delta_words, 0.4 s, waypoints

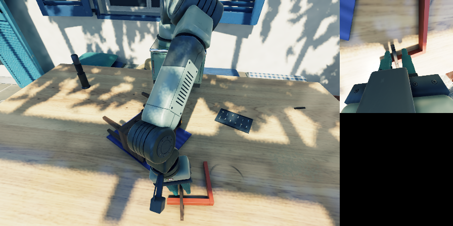R 38 465 202, 32 95 -1, 95 -32 -2, 26. Camera 502, 1 66 75, 100 -1 0

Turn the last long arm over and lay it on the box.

R right 2 up 7 near 17 tipleft 17 open 4
